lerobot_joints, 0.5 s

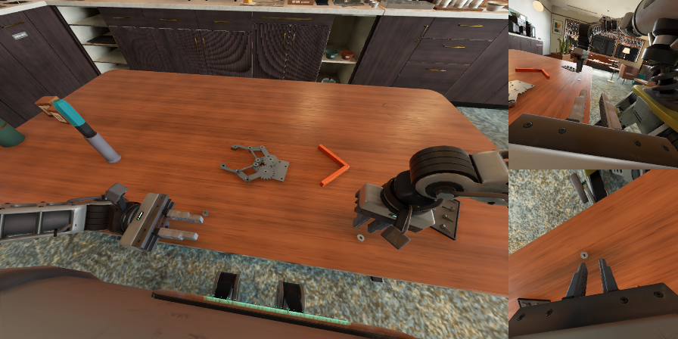R joints 105 63 -127 135 -103 69 -93, 295 -233 830, 0 0 -100, 26 97 0, 23. L joints 20 84 -74 120 -2 53 -143, 219 153 879, 0 -100 0, -100 0 0, 24. Torso joints 368. Base. Head 8 52. Camera 114 10 1234, 61 8 -79, 14 -99 0
{"right_j1.pos": 104.9, "right_j2.pos": 63.5, "right_j3.pos": -127.2, "right_j4.pos": 135.4, "right_j5.pos": -102.9, "right_j6.pos": 68.5, "right_j7.pos": -92.9, "right_grip.pos": 21, "left_j1.pos": 20.3, "left_j2.pos": 83.7, "left_j3.pos": -74.5, "left_j4.pos": 120.5, "left_j5.pos": -2.0, "left_j6.pos": 53.5, "left_j7.pos": -143.3, "left_grip.pos": 22, "t1.pos": 367.7, "forward.pos": 0.0, "left.pos": 0.0, "turn_left.pos": 0.0, "pan.pos": 7.9, "tilt.pos": 52.1}

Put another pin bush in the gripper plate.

{"right_j1.pos": 97.3, "right_j2.pos": 67.1, "right_j3.pos": -128.0, "right_j4.pos": 134.1, "right_j5.pos": -110.9, "right_j6.pos": 66.2, "right_j7.pos": -94.5, "right_grip.pos": 21, "left_j1.pos": 20.9, "left_j2.pos": 82.6, "left_j3.pos": -75.9, "left_j4.pos": 118.9, "left_j5.pos": -2.2, "left_j6.pos": 53.8, "left_j7.pos": -144.0, "left_grip.pos": 22, "t1.pos": 376.8, "forward.pos": 0.0, "left.pos": 0.0, "turn_left.pos": 0.0, "pan.pos": 7.9, "tilt.pos": 52.0}
